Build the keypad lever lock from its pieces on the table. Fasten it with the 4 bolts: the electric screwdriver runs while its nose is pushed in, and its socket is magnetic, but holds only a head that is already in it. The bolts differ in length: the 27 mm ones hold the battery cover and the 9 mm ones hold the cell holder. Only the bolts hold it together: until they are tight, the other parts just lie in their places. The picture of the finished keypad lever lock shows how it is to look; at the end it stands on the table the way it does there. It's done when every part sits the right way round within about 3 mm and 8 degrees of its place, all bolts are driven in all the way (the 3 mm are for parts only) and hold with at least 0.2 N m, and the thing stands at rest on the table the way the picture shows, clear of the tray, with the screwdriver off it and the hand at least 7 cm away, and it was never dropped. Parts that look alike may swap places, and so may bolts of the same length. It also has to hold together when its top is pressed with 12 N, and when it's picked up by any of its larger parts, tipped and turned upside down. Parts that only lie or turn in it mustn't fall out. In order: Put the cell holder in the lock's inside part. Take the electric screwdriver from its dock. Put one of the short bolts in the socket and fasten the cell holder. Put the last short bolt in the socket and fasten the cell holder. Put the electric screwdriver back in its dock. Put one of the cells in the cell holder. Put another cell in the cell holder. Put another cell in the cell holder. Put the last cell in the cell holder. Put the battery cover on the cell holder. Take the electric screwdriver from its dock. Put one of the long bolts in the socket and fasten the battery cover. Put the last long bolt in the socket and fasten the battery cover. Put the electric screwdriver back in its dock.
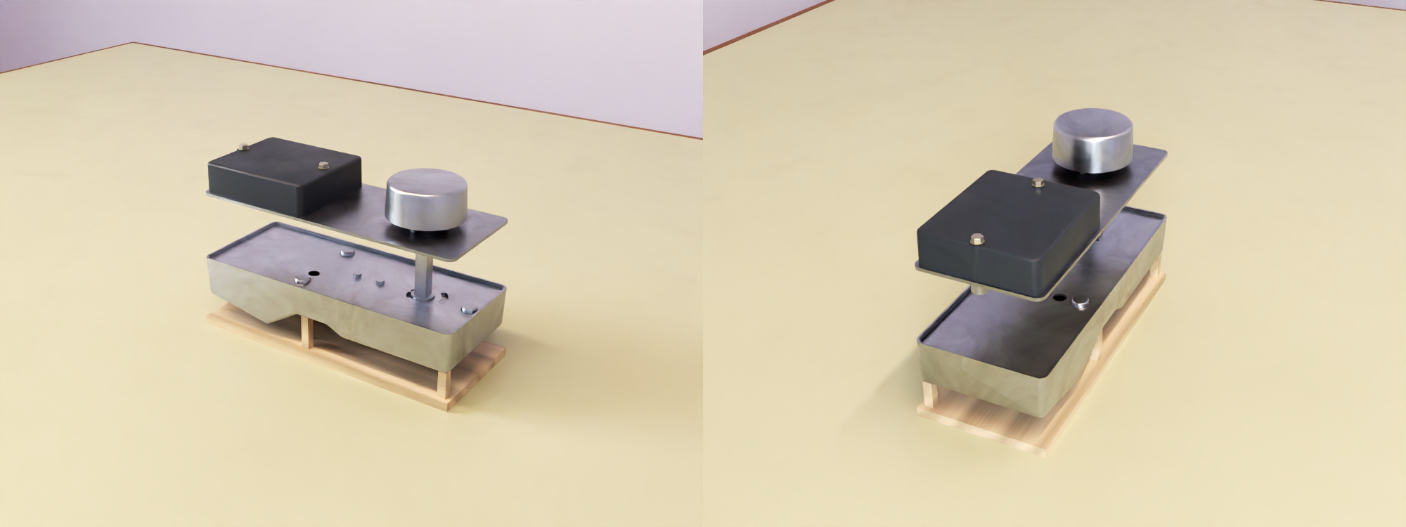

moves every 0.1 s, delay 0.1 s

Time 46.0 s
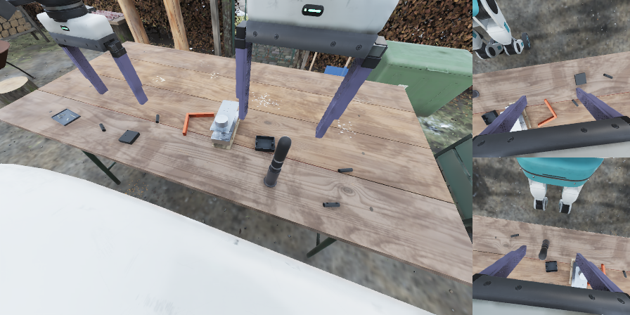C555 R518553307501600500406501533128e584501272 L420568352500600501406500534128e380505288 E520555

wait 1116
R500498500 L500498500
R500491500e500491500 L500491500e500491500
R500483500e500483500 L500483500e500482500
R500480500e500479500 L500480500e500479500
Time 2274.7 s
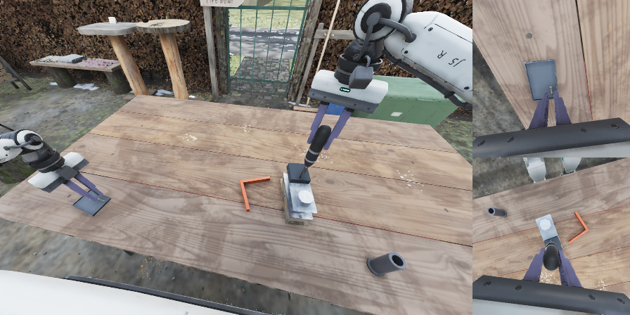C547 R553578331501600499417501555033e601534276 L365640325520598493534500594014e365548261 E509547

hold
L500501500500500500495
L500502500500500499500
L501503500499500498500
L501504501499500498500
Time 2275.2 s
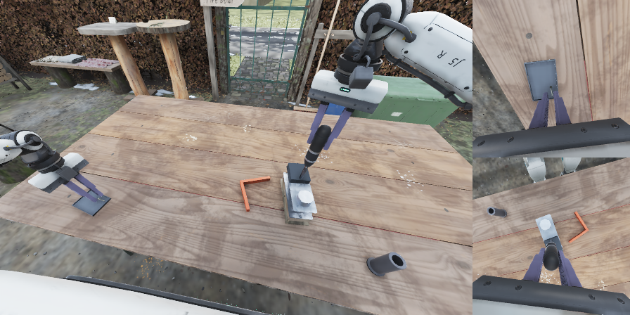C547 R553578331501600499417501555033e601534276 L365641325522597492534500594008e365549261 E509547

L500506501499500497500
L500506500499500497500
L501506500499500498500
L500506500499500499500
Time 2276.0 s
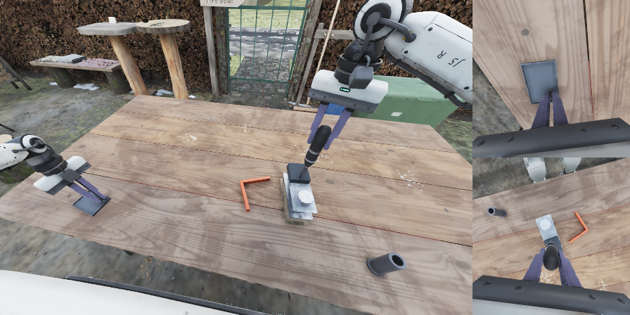C547 R553578331501600499417501555033e601534276 L365645325526596490534500594008e367552265 E509547

L500504501
hold
R500499501500500500500 L500500500
hold
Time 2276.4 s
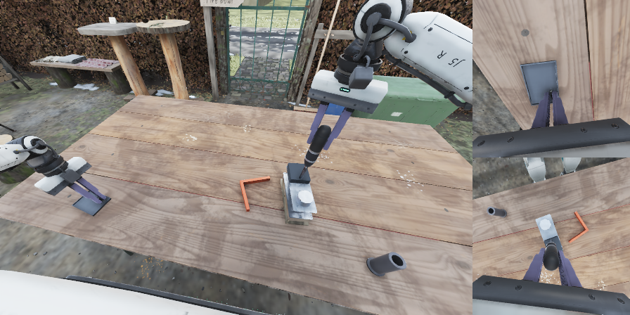C547 R553577331501600499417502555033e600533276 L365646325526596490534501594008e367553265 E509547

hold
R500503500
hold
hold
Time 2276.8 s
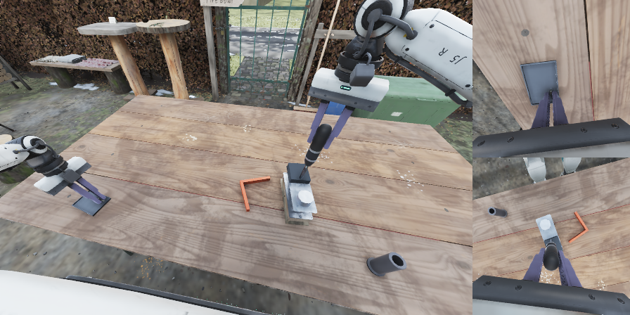C547 R553577331501600499417502555033e600533276 L365646325526596490534501594008e367553265 E509547

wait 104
L500500501500500500497
hold
hold
L501501500500500500504
hold
L500500500500500500497
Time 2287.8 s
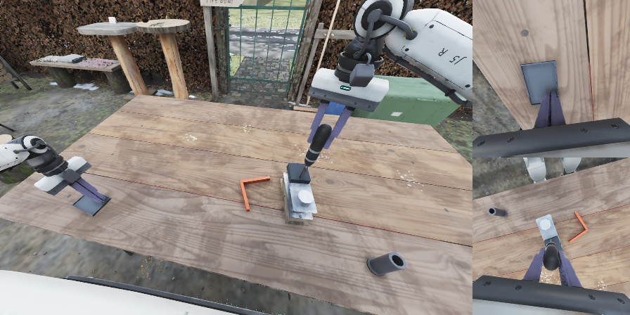C547 R553577331501600499417502555033e600533276 L365646325526596490534500594002e368553265 E509547

hold
hold
L500500500500500500504
hold
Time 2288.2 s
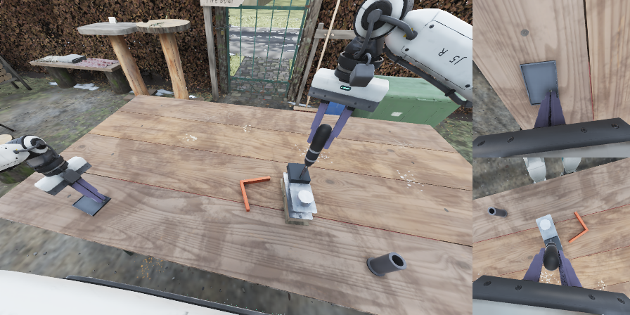C547 R553577331501600499417502555033e600533276 L365646325526596490534500594002e367553265 E509547

hold
hold
hold
hold
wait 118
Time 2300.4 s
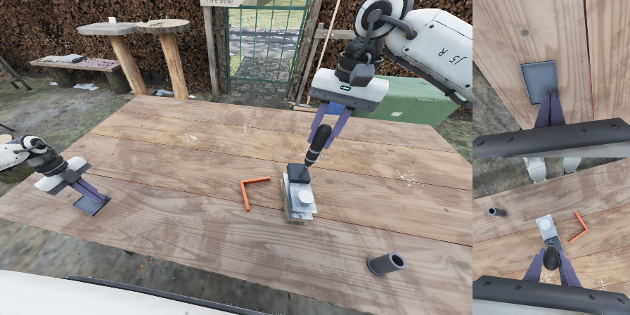C547 R553577331501600499417502555033e600533276 L365646325526596490534500594002e367553265 E509547

hold
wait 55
R501502500 L500498500
R501500500e502495498 L502494500500501500500
R501498501 L506489500500502499500
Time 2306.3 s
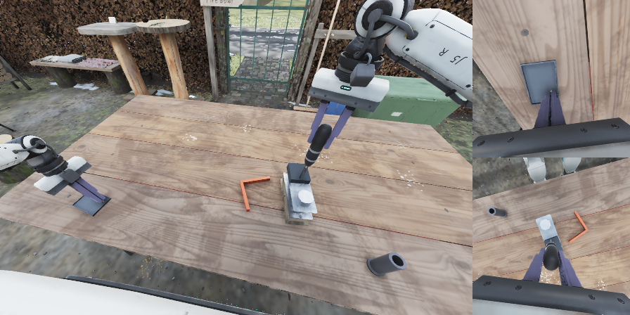C547 R553577331501600499417501555033e601532276 L366644325526596490535500594002e367552264 E509547

R501496501e501491498 L513485499501506497500
R500492500 L525483497502512495500
R500487500e500486498 L536483495503517493500
R500485499e499481497 L543485495504522490500
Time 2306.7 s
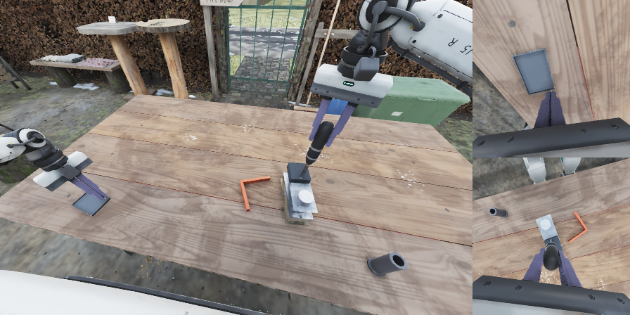C547 R553573331501600499417501555033e601527275 L379636323531594488554493584002e365548261 E509547

R498483498500501500500e498479497 L547488495506525488500
R492479495500503500500e496478498 L550491494507527487500
R484477490500506500500e494475498 L551492494509529486500
R477479485500510500500e492476497 L552494494510530485500
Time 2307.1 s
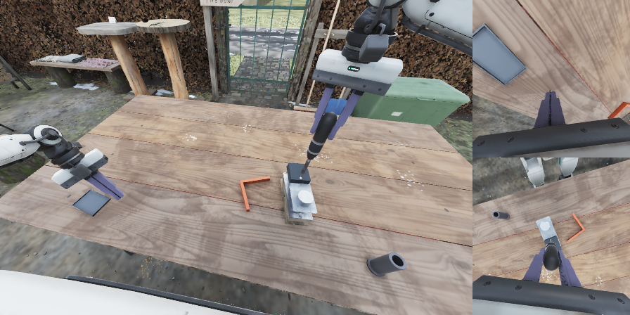C547 R549566329501600499420501560033e599518274 L398633321542589483578474557002e365549261 E509547

R470483480500514500500e491475496 L549495494511529484500
R464490476500517500500 L546496494512529484500
R461496473500520500500 L545496494513528483500
R460500473500521501500e487488502 L544495494514527483500
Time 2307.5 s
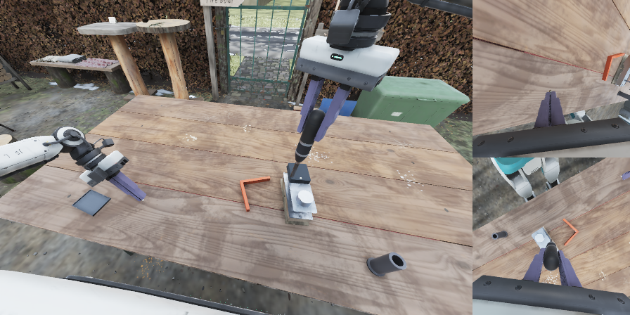C547 R534562319501600499438502578033e594510274 L419631318554581477584447512002e367552264 E509547

R461503473500520501500 L543495494515526483500
R462507474499519501500 L543496493516526482500
R465512477499517501500 L543497493517525481500
R472515482500513500500 L543498494518524481500
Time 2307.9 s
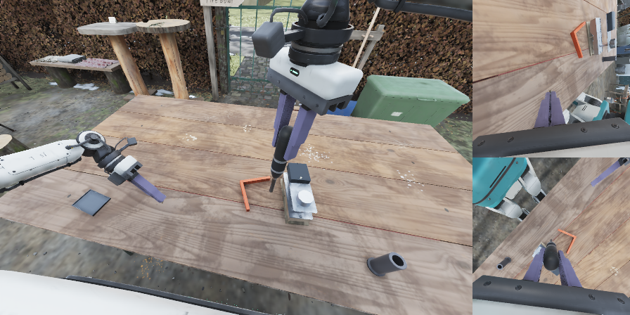C547 R518565308500600499463501593033e587506276 L438629315564571471562430466002e370557268 E509547

R480516487500509500500 L542498495519522481500
R489515493500505501500 L542497495520521481500
R496513497500503501500 L544496495521521480500
R500509500 L545496495521520480500
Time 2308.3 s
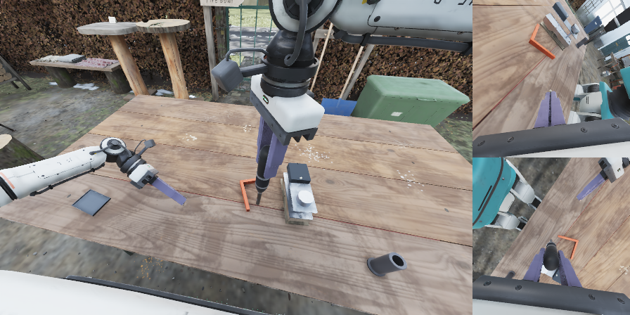C547 R512573304499600499472501596033e585507278 L459628312575558467517435426002e375565271 E509547

R500505500 L545496494521518480500e515518509
R499503500 L546495494522517479500
L548496494523516480500
L549497494522514481500
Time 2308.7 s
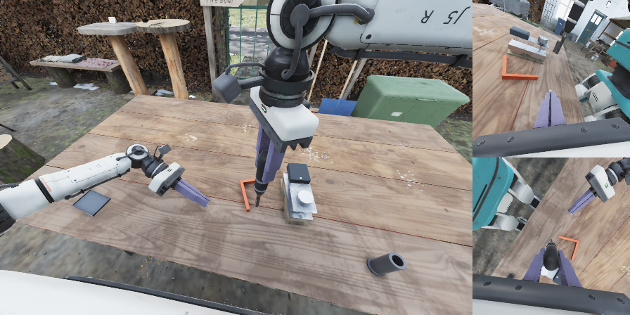C547 R512575304500600499472501596033e585508278 L477627310581546464483460410002e383575275 E509547

R500499499 L548497493520512482500
L548497491518510483500
L544498490516508486500
L536499491511505490500
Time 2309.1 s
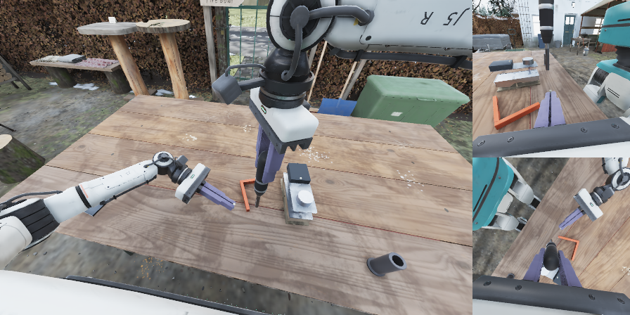C547 R512575304500600499472501596033e585508278 L501626305585534461460496408002e394585278 E509547

L527499494507503494500
L520500493
L515500493501500499500
L511499494
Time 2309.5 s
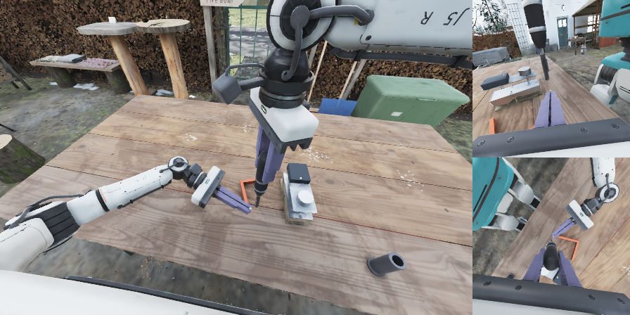C547 R512575304499600499472501596033e585508278 L509626302586533461458502409002e399588278 E509547

L507499496
L505500496
L503500497
hold
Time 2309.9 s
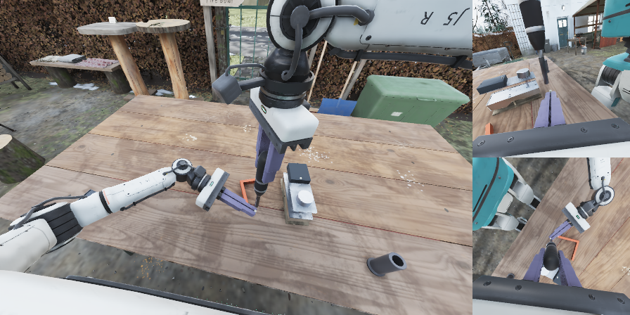C547 R512575304499600499472501596033e585508278 L511626301586533461458501409002e399589278 E509547

L500500500
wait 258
L500500500500500500490
R500500500
R500501499
R500502499
R500504499
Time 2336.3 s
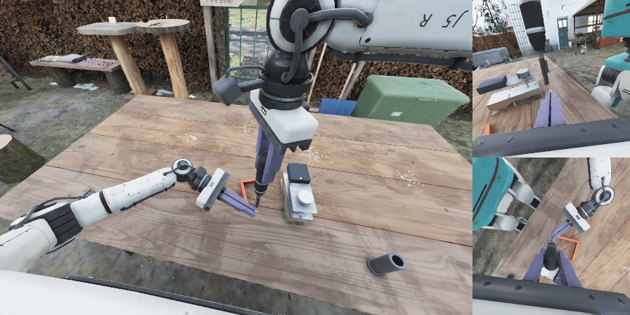C547 R512575304499600499472501596033e585509278 L511626301586533461458501409002e399589278 E509547

R500505498
R500504498
R500503499
R500504499
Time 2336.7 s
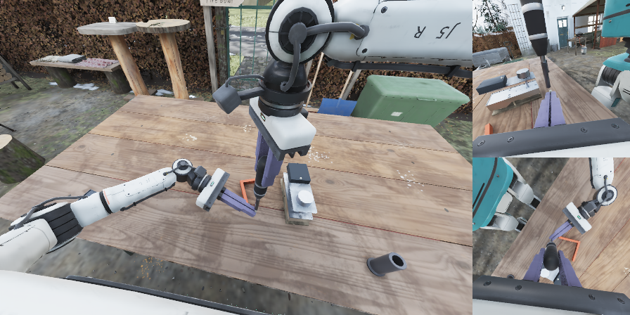C547 R512578303499600499472501596033e585510279 L511626301586533461458501409002e399589278 E509547

R500504499 L500499500
R500503499
hold
R500500500
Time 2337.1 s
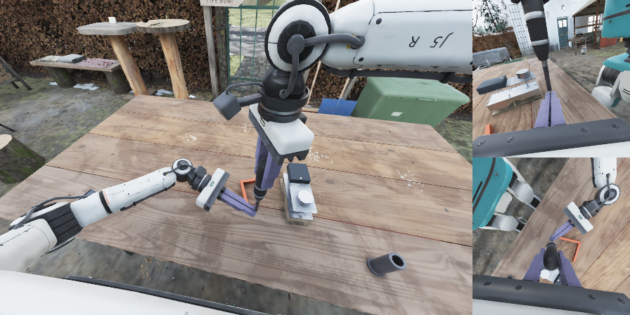C547 R512579303499600499472501596033e585510279 L511626301586533461458501409002e399589278 E509547

R500500500
hold
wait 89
R500500499
R500501499
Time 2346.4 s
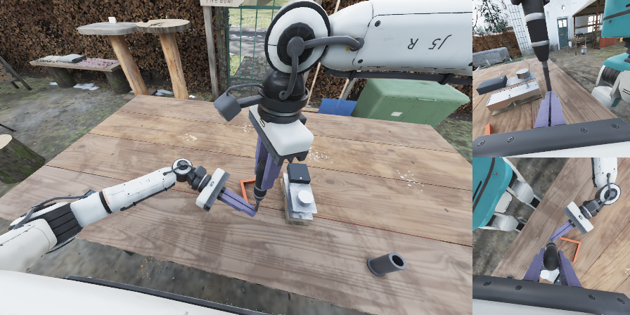C547 R512580303499600499472501596033e585511279 L511626301586533461458501409002e399589278 E509547

R500501500
R500501500
R500501500
hold
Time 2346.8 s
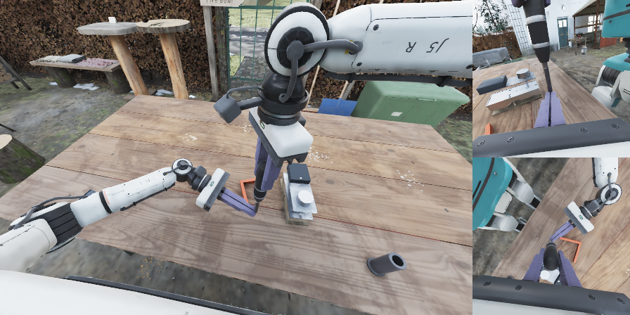C547 R512581303499600499472501596033e585511279 L511626301586533461458501409002e399589278 E509547

hold
R500500500 L500499500
R500500500500496500500
R500500500500490500500
R500500500500487500500
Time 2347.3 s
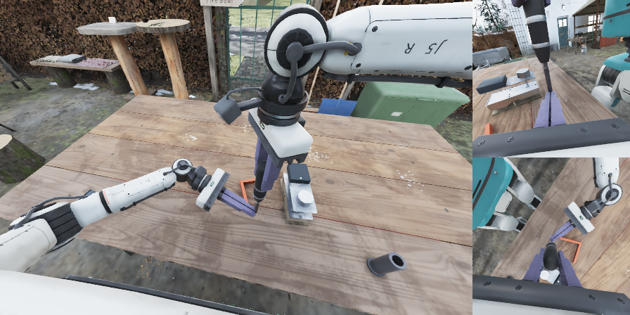C547 R512581303499600499465501594033e585512279 L511626301586533461458501409002e399589278 E509547

R500500500500487500500
R500500500500487500500
R500499500500487500500
R500499500500487500500
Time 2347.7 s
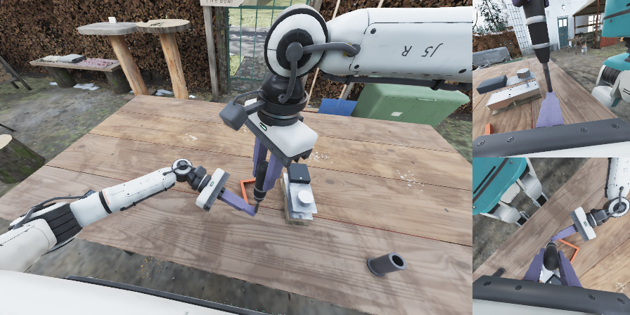C547 R512581303500600498449501586033e585513280 L511626301586533461458501409000e399589278 E509547

R499500500500487500500
R499500500500487500500
R500500500500487500500
R500500500500487500500
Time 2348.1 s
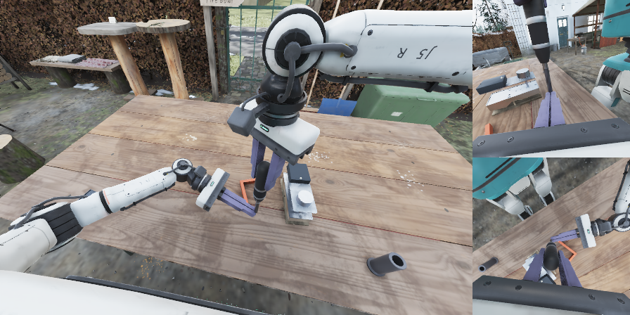C547 R511581303500600498431501572033e585515281 L511626301586533461458501409001e399589278 E509547

R500499500500487500500
R500499500500487500500
R500500500500487500500
R500500500500487500500
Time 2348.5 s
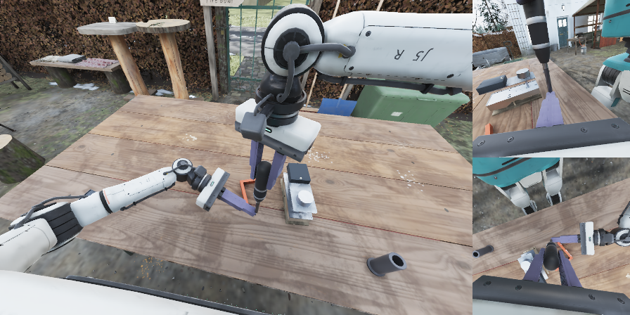C547 R511581302501600498419502559033e585516281 L511626301586533461458501409000e399589278 E509547

R500500500500487500500
R499500500500487500500
R500499500500487500500
R500500500500487500500
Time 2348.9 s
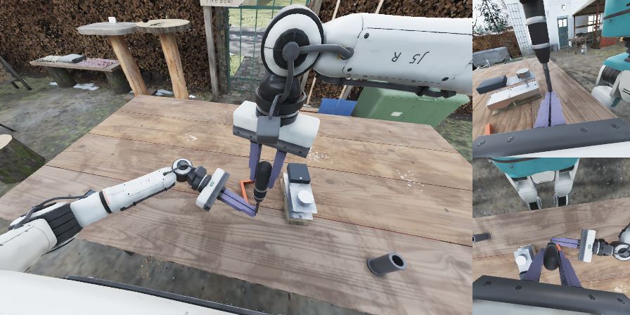C547 R511581302501600498409502541033e585517282 L511626301586533461458501409002e399589278 E509547

R500500500500487501500
R499500500500488500500
R499499500501488500500
R499500500501487500500
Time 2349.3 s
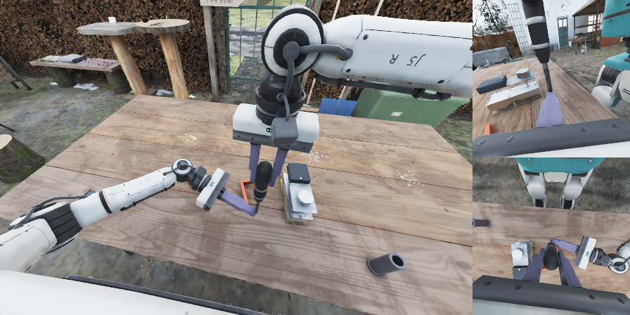C547 R511581302502600499402502520033e584518282 L511626301586533461459501409000e399589278 E509547

R500500500500487501500
R500500500500491501500
hold
hold
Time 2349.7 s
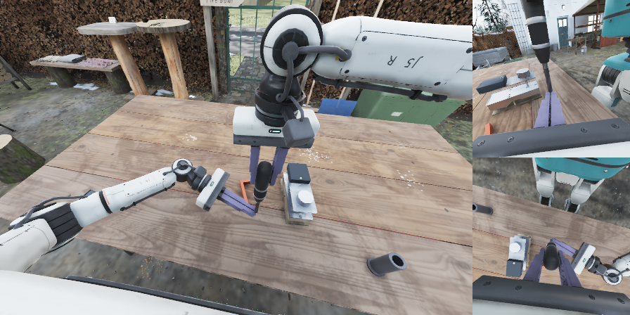C547 R511581301502600499400502506033e584519282 L511626301586533461458501409001e399589278 E509547

hold
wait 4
Re497539509
hold
hold
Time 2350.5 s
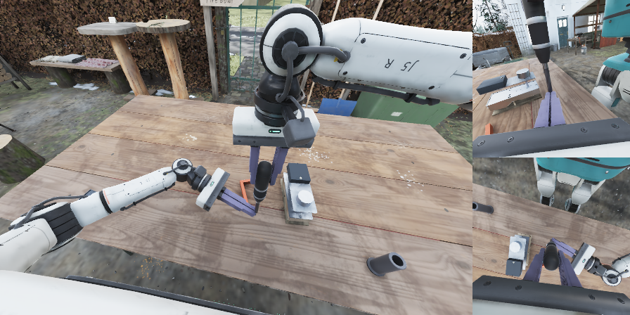C547 R511581301502600499400502507033e583529285 L511626301586533461458501409002e399589279 E509547

hold
hold
hold
hold
hold
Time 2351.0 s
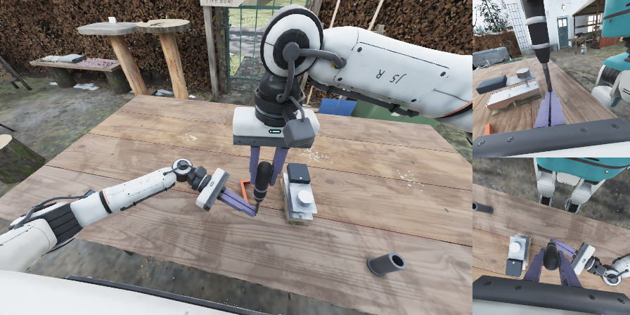C547 R511581302502600499400502507033e584529285 L511626301586533461458501409002e399589278 E509547

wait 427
L500500500500500500514
L500500500500500500512
hold
hold
hold
